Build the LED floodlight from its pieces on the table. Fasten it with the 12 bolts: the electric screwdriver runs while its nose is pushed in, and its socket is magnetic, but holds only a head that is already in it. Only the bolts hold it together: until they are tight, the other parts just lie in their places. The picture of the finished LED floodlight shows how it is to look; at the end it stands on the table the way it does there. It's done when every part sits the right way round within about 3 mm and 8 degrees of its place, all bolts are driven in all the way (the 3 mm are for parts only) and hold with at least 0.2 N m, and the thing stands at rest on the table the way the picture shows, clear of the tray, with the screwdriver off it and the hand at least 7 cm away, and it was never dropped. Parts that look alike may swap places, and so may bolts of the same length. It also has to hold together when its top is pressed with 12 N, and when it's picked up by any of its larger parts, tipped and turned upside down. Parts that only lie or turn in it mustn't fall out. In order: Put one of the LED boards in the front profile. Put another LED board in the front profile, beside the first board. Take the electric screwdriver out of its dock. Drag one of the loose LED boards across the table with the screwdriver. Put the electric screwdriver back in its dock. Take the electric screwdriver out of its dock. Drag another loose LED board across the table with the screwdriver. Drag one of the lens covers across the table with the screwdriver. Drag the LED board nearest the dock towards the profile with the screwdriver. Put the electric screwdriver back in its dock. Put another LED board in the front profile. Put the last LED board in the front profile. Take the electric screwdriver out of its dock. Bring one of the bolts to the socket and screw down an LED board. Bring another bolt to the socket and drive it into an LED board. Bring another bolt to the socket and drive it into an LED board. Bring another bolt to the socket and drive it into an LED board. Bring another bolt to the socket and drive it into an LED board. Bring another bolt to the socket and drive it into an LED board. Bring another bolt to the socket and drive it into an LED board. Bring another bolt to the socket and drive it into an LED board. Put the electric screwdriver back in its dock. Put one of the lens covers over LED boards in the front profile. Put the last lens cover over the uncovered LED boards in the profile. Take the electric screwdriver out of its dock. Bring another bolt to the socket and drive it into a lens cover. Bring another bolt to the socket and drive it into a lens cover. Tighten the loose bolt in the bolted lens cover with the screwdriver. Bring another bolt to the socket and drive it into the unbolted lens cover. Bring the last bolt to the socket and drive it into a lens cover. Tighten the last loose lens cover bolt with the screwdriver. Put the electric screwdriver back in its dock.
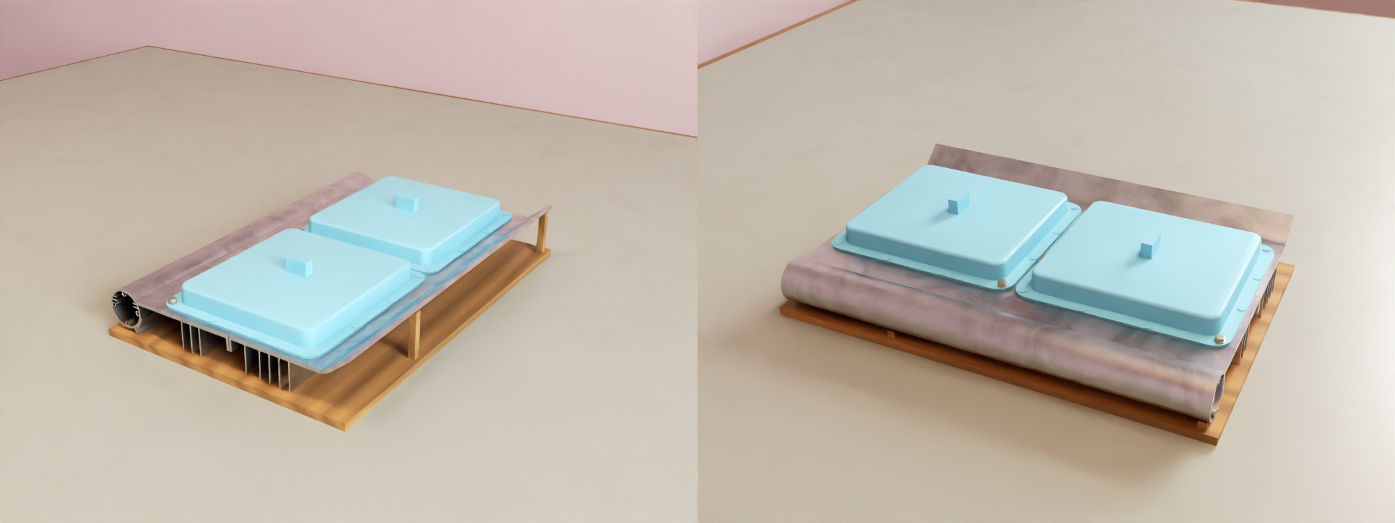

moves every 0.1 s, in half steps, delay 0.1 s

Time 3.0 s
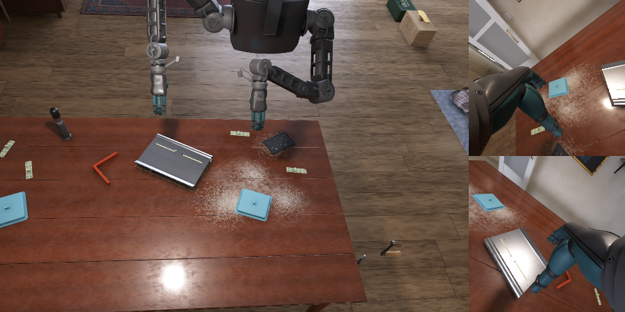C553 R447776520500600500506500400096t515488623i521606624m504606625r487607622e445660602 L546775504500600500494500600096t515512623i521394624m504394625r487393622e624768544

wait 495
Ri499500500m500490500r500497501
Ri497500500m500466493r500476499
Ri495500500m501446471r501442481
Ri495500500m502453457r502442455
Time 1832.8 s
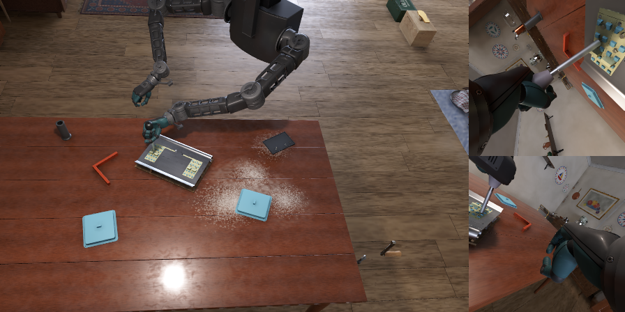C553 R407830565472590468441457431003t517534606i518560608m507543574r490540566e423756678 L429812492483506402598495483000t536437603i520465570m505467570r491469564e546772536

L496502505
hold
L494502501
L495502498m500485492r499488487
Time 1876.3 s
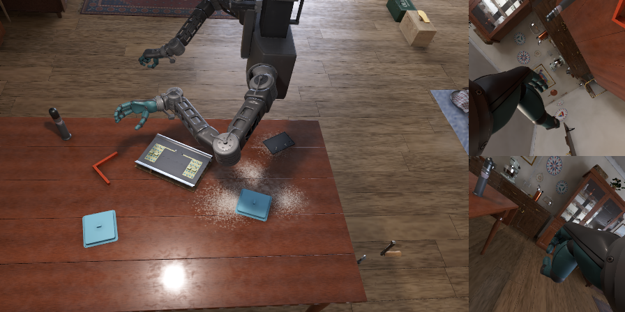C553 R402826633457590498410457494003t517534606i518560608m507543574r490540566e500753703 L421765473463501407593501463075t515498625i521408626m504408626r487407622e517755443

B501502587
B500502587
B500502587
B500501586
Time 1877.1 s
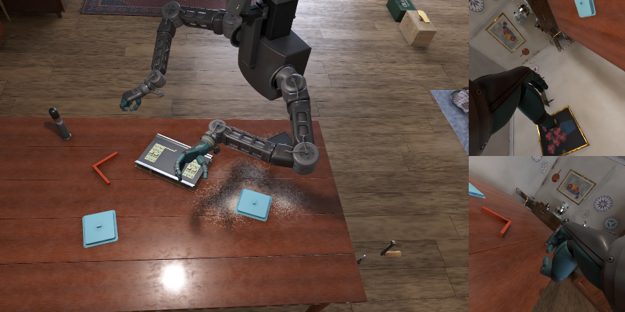C553 R397826541465591476426458448003t517534606i518560608m507543574r490540566e441753647 L496765413517500401599501517075t515498625i521408626m504408626r487407622e598755439

B501501576
B501501573
B500501570
B500501567
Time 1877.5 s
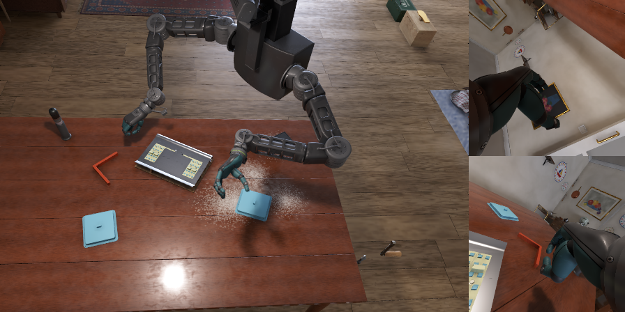C553 R408826505471591469439458433003t517534606i518560608m507543574r490540566e429753618 L534765403538501408592501538075t515498625i521408626m504408626r487407622e627755450

B501501563
B501501559
B501500554
B501500550
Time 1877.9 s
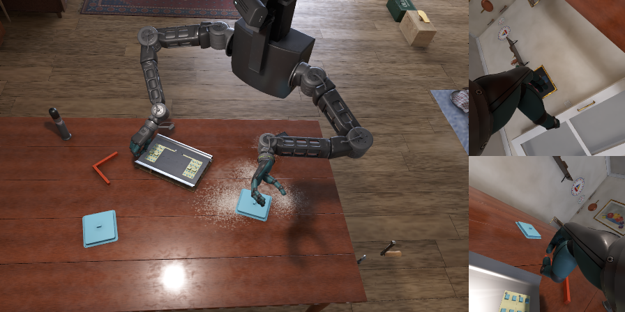C553 R422826481476591465451457424003t517534606i518560608m507543574r490540566e424753599 L562765400552500415585501552075t515498625i521408626m504408626r487407622e644755460

L498500501 B500501545
B500501540
B501500534
B501500529
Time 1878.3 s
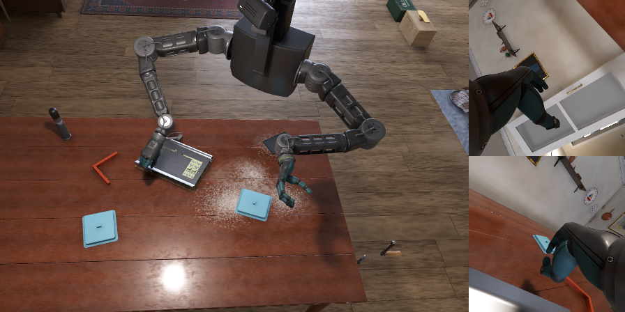C553 R437826462481591462462458418003t517534606i518560608m507543574r490540566e422753576 L587765401564500423577501564075t515498625i521408626m504408626r487407622e662755474

B500500524
B500500519
B500500513
B500500507
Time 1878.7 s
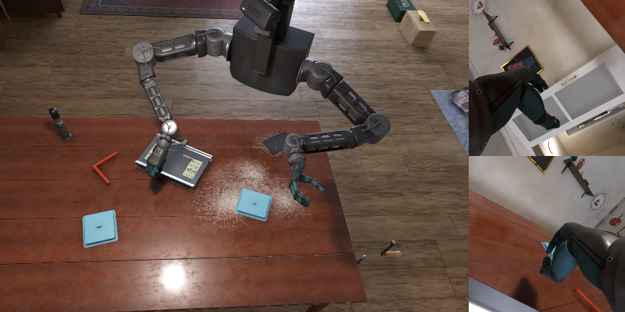C553 R443826454484591461467458416003t517534606i518560608m507543574r490540566e422753567 L597765403569500427573501569075t515498625i521408626m504408626r487407622e667755480

hold
hold
hold
hold
hold
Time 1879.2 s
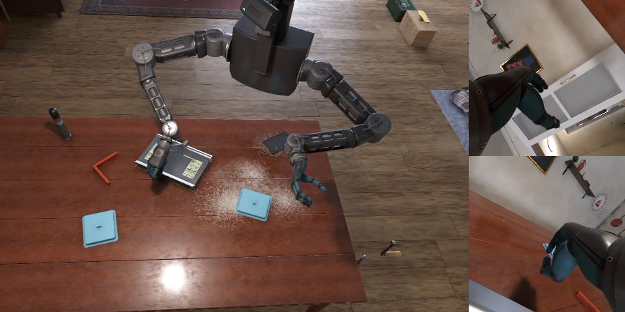C553 R444826454484590461467457416003t517534606i518560608m507543574r490540566e422753567 L597765403569500428572501569075t515498625i521408626m504408626r487407622e668755481

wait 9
R504504491505498504500
R513512475516492512500
R530514454528484519500t500499500
R548508438540476524500
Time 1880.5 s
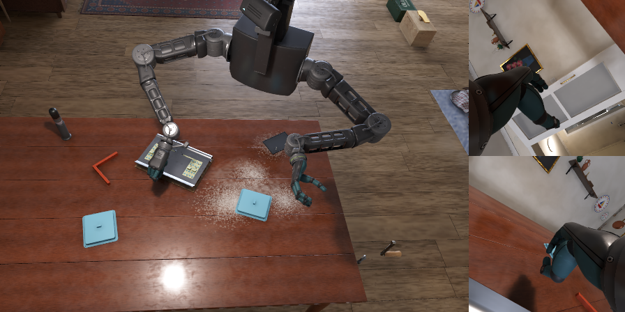C553 R445828452481592465471461413003t517534606i518560608m507543574r490540566e423753563 L597765404569501428572501569075t515498625i521408626m504408626r487407622e668755481

R567502434545470524500t500499500i499502500e553452387
R580498441543466520500
R585498452537464514500
R589498459533464507500t500499500e566466421
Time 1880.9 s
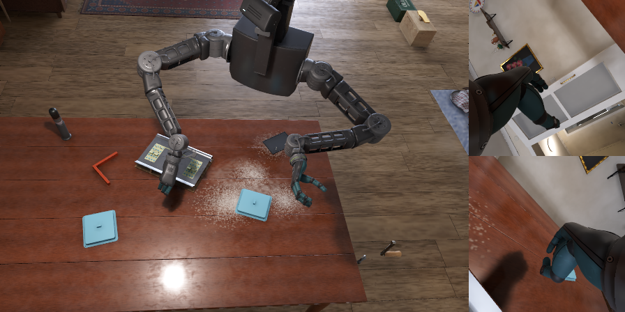C553 R460829438470595490499490401004t517533606i518562608m507543574r490540566e437743536 L597765403569500428572501569075t515498625i521408626m504408626r487407622e668756481

R592500464529464503500
R595500469525464500500
R595504478523464497500t500499500i500501499
R597502482519464494500
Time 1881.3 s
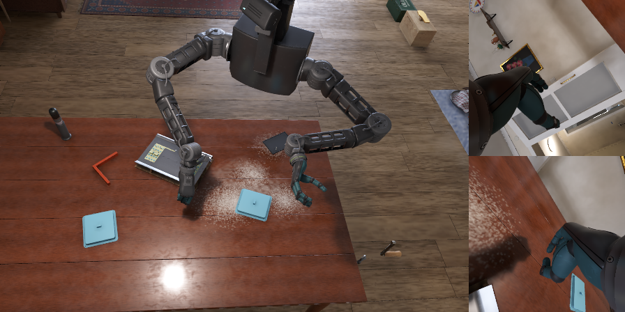C553 R480829431469595502526511404005t517532606i518562608m507543574r490540566e450740524 L597765403569500428572501569075t515498625i521408626m504408626r487407622e667755481

R597500486517464493500t500499500i500501500e547512465
R595500492514464492500
R594498492510464490500
R593498495509464488500
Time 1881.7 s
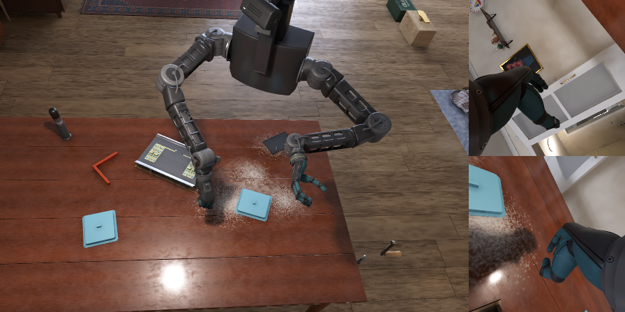C553 R501829429473596506551519416007t517531606i518563608m507543574r490540566e459745517 L597765403569500428572501569075t515498625i521408626m504408626r487407622e667755481

R593496495507464487500
R593500495506466485500e542530482
R592502498503466485500
R592502498502466483500
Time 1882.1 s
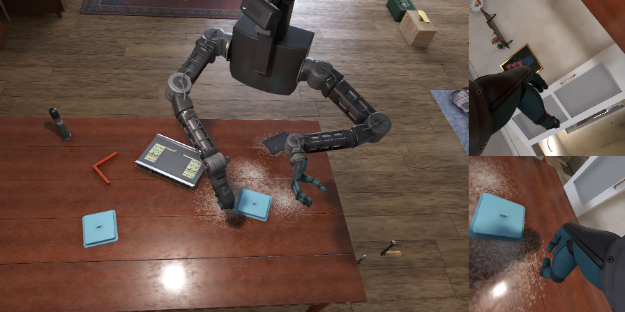C553 R521829428481598505573517434007t517531606i518563608m507543574r490540566e469752513 L597765403569501428572501569075t515498625i521408626m504408626r487407622e668756481

R593502500499468482500
R594502501498468480500e552534490
R593502504497468481500
R591508505496470480500e558550498
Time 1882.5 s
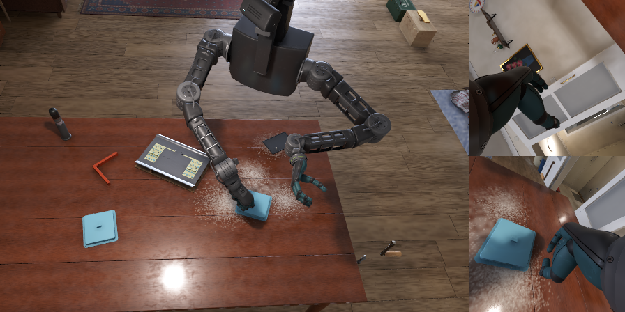C553 R542829428494600501588506454007t517531606i518563608m507543574r490540566e480760511 L597764403569501428572501569075t515498625i521408626m504408626r487407622e668755481

R575516507495476482500
R547522507496486488500
R522518502497492495500
hold
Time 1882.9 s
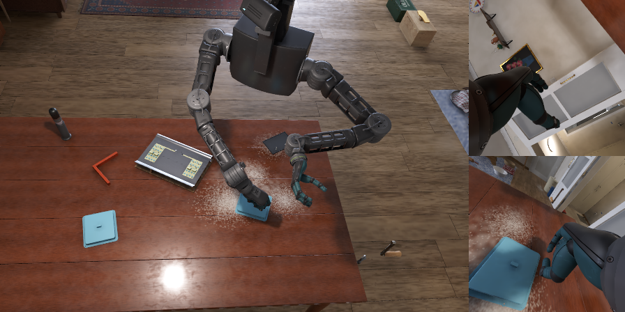C553 R556833429505600498594495467007t517531606i518563608m507543574r490540566e488767511 L597765403569501428572501569075t515498625i521408626m504408626r487407622e668755481

hold
hold
hold
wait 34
R500510509
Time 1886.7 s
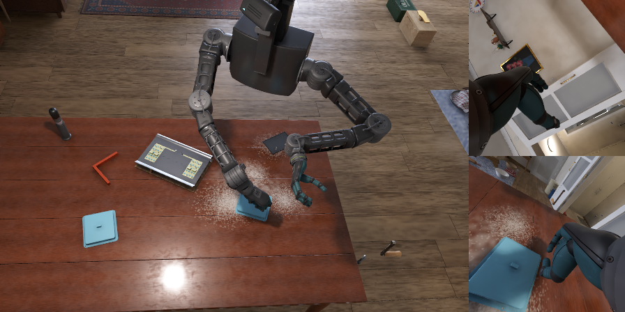C553 R556833429505600498595495468007t517531606i518563608m507543574r490540566e488767511 L597765403569500428572501569075t515498625i521408626m504408626r487407622e668755481

R498526522
R495540532
R495544537
R496546539
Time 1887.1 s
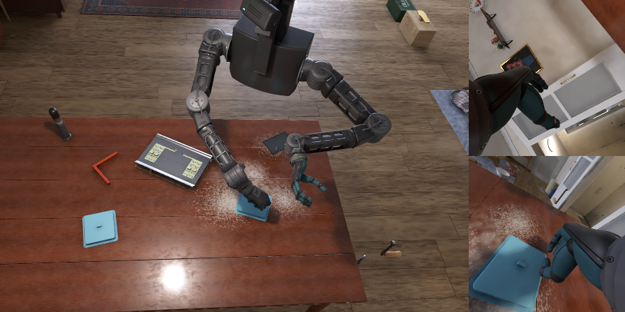C553 R556839434505600498595495468007t517531606i518563608m507543574r490540566e483771513 L597765403569501428572501569075t515498625i521408626m504408626r487407622e668755481

R496544539
R496538530
R495530516
R498522505
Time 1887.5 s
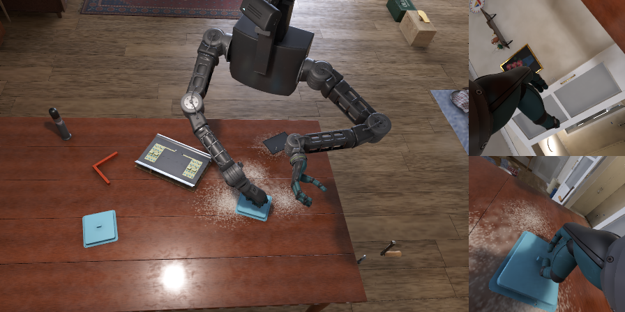C553 R555848441505600498595495468007t517531606i518563608m507543574r490540566e479776516 L597765403569501428572501569075t515498625i521408626m504408626r487407622e668755481

R499520503
R500514500
hold
R500500500
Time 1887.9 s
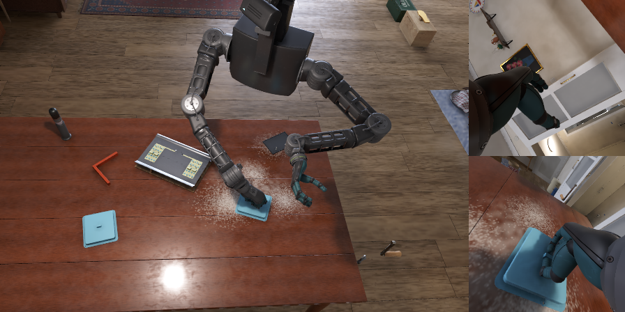C553 R555852441505600498595495468007t517531606i518563608m507543574r490540566e480777517 L597765403569501428572501569075t515498625i521408626m504408626r487407622e668755481

Rt500501500i500499500
Rt500505500i500495500
hold
Ri500495500
Ri500495500
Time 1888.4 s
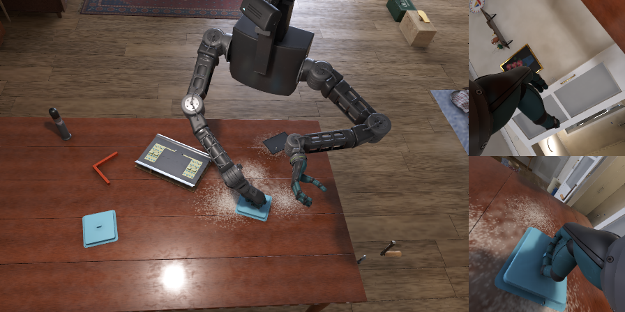C553 R555852441505600498595495468000t517535606i518559608m507543574r490540566e480777517 L597765403569500428572501569075t515498625i521408626m504408626r487407622e668755481

Ri500495500
Rt500498500i500499499
Rt501500499i501498498m499500499r500500498
Rt501502498i501498498m500500497r500500497
Rt501504498i501496498r500500497
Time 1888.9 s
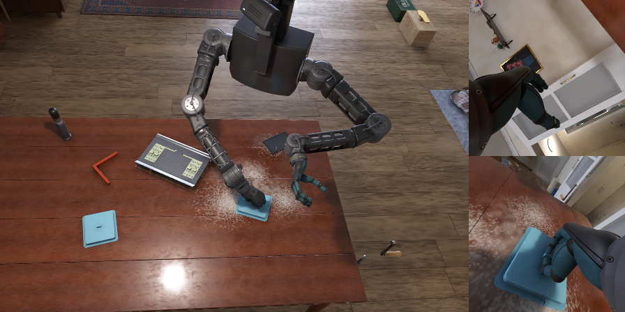C553 R555852441505600498595495468000t517535606i519556608m506543574r490540566e480777517 L597765403569500428572501569075t515498625i521408626m504408626r487407622e668755481

Rm500500497r500500497
Ri500497499m500500497r500500497
Rm500500497r500500497
Ri500497499m500500497r500501497
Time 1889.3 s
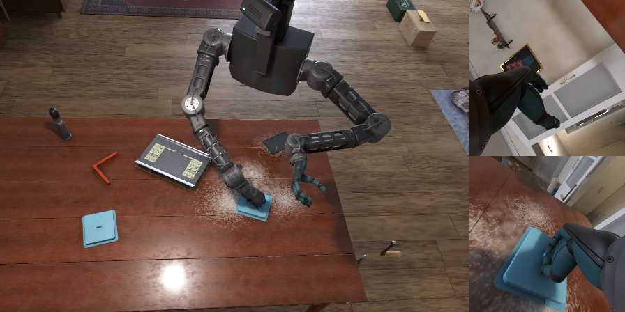C553 R555852441505600498595495468000t518536606i519555608m507543569r490540561e480777517 L597765403569500428572501569075t515498625i521408626m504408626r487407622e668755481

Rt500504499m500500497
Rm500500497r500501498
Ri501496498m500501498r500501499
Rr500501499
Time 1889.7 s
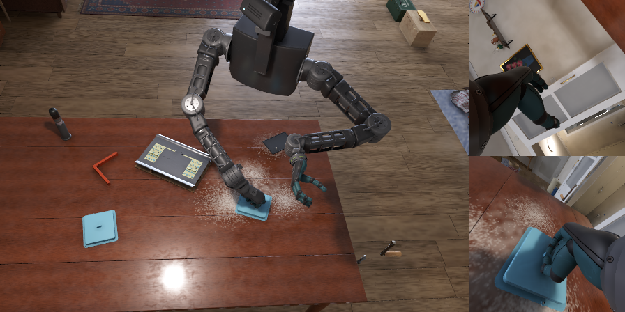C553 R555852441505600498595494468000t518536606i519555608m507544565r490542558e480777517 L597765403569501428572501569075t515498625i521408626m504408626r487407622e668755481

Rm500501499
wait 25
Rt501504498
hold
hold
hold
hold
hold
R500496500
R501478497e493480492
R499456498503502501500
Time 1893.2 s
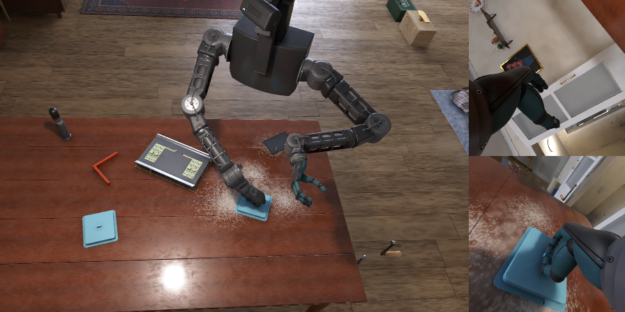C553 R555850441505600498595495468000t518536606i519555608m507545564r490542557e479776516 L597765403569501428572501569075t515498625i521408626m504408626r487407622e668755481

R492430502505504502500
R482418510509508504500
R465418519517518507500
R448428526528528510500e450434500
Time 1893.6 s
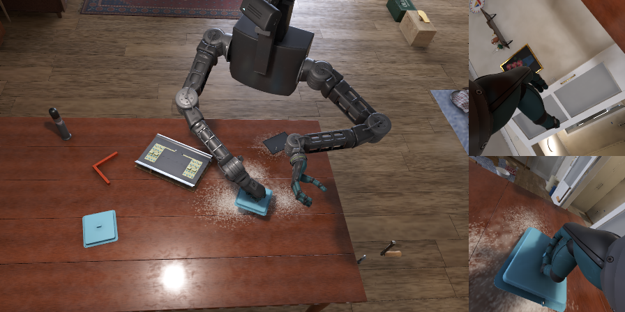C553 R551834443502600505592500461000t518536606i519555608m507545564r490542557e471765515 L597765403569500428572501569075t515498625i521408626m504408626r487407622e668755481

R435444531534536513500
R430460534535540515500
R422482537537548518500
R417498540538554520500e461456516
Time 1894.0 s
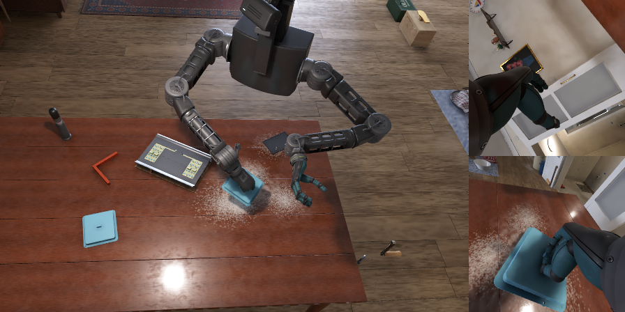C553 R535825452497595530575522438000t518536606i519555608m507545564r490542557e461754517 L597765403569500427573501569075t515498625i521408626m504408626r487407622e668755481

R414504539535558522500
R414502539531560524500
R415500541529562525500e466462521
R417498540526564527500 Le500502500
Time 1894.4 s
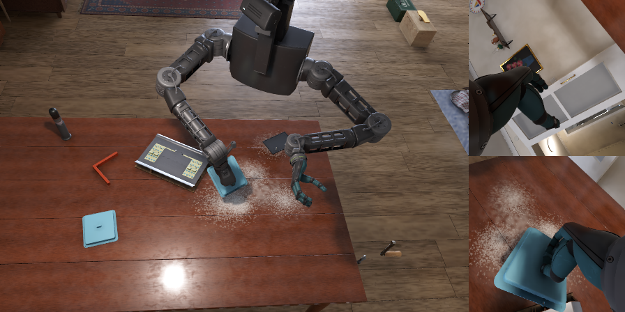C553 R517825462501585553537549421000t518536606i519555608m507545564r490542557e452745522 L597765403569500428572501569075t515498625i521408626m504408626r487407622e668754481

R418498538521564527500e469460523
R419500539517564527500
R421496538513564529500
R421502538512566530500e475468525
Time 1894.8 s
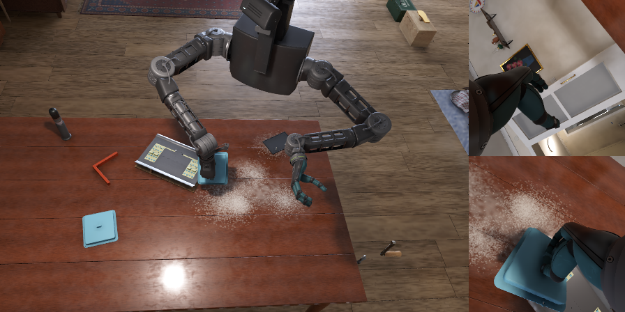C553 R502825469511579561493561421000t518536606i519555608m507545564r490542557e447739526 L597765403569500427573501569075t515498625i521408626m504408626r487407622e668755481

R421500538507566530500
R421498538505564529500
R422498540501564531500e478472530
R423498539498564533500
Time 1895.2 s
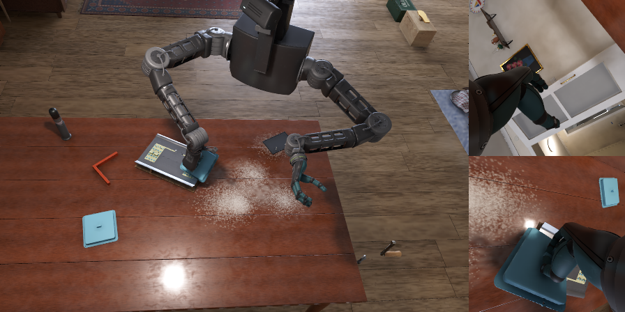C553 R485825478523580556445558440000t518536606i519555608m507545564r490542557e441733532 L597765403569501427573501569075t515498625i521408626m504408626r487407622e668754481

R424498536495564532500e475490534
R424496536492564532500
R423498539489564533500e467512540
R424498541486562537500e467518543
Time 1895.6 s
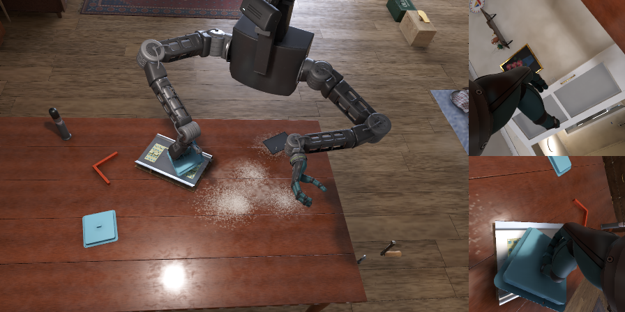C553 R467824486525589537409535478000t518536606i519555608m507545564r490542557e433730543 L597764403569501427572501569075t515498625i521408626m504408626r487407622e668755481

R426502544485560535500
R427502546482560535500
R432502546479558536500e476518540
R438512545477556537500
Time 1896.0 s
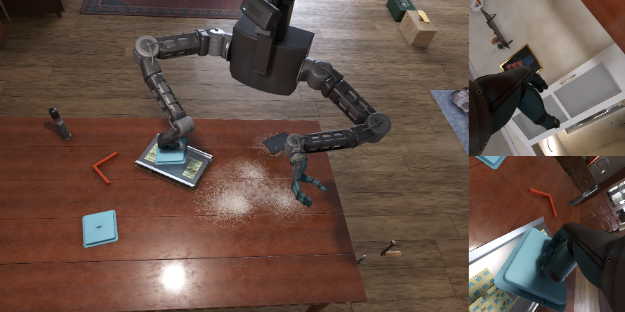C553 R452825494515597518402512514000t518536606i519555608m507545564r490542557e429732549 L597765403569501428572501569075t515498625i521408626m504408626r487407622e668755481

R447538540479548532500
R458556532482538526500e493542508
R476560518490522515500e496550502
R492548507
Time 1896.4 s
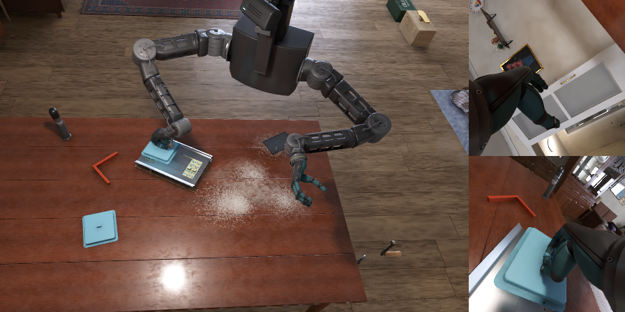C553 R441833502496600502410496544000t518536606i519555608m507545564r490542557e426739555 L597764403569500428572501569075t515498625i521408626m504408626r487407622e668755481

R498526501
hold
hold
hold
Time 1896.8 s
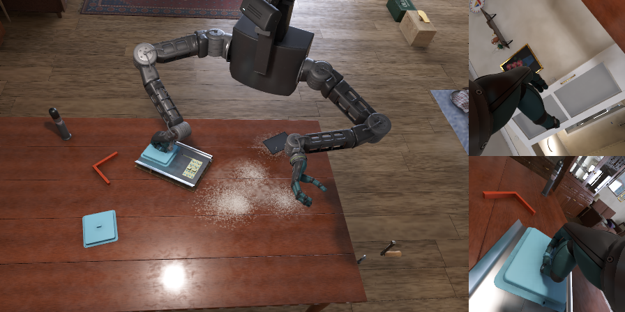C553 R441838502496600501411496545000t518536606i519555608m507545564r490542557e426744554 L597765403569500428572501569075t515498625i521408626m504408626r487407622e668755481

R502500499
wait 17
Rt500503499
hold
hold
hold
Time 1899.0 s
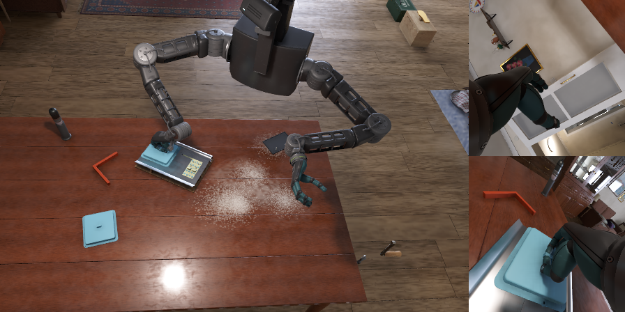C553 R441838502496600501411496545000t518536606i519555608m507545564r490542557e426744554 L597765403569500428572501569075t515498625i521408626m504408626r487407622e668755481

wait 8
R500502500
R501510502
R503518501
R500518500
R500514500e499518503
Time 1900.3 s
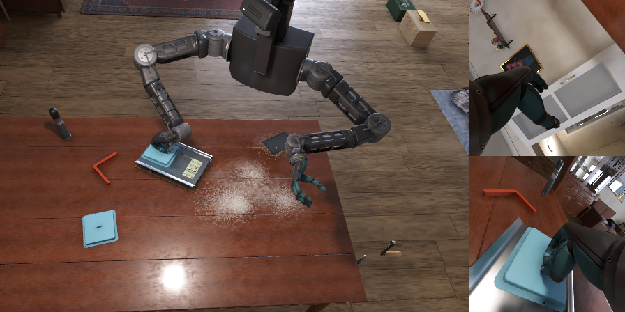C553 R441841502496600501411496545000t518536606i519555608m507545564r490542557e426745553 L597765403569501428572501569075t515498625i521408626m504408626r487407622e668755481

R498510501
R501508502e498518505
hold
R500502500
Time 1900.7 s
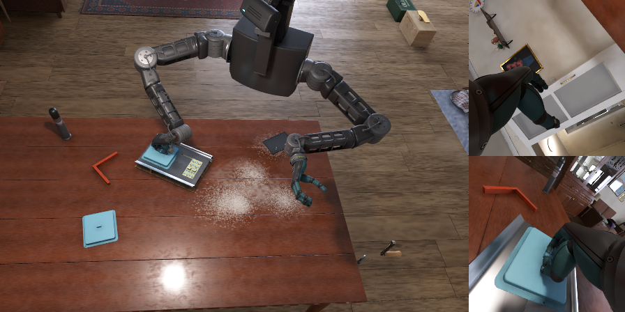C553 R441843502495600501411495545000t518536606i519555608m507545564r490542557e426749554 L597764403569500428572501569075t515498625i521408626m504408626r487407622e668756481

hold
hold
hold
hold
hold
hold
hold
hold
hold
hold
hold
hold
hold
hold
hold
hold
hold
hold
hold
hold
hold
hold
hold
hold
hold
hold
hold
hold
hold
hold
hold
Rt501504498
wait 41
R499500498
R496502497
